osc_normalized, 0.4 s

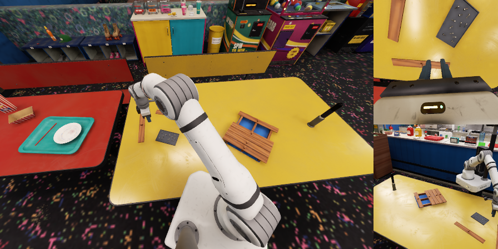R 352 589 152, 0 0 -100, -75 -66 0, 24. Base. Head 22 55. Camera -10 178 785, 53 22 -82, 38 -92 0

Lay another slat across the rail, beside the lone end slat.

[0.002, 0.464, -0.297, 0.003, 0.003, -0.209, 0.57, 0.000, 0.000, 0.000, 0.000, 0.000]
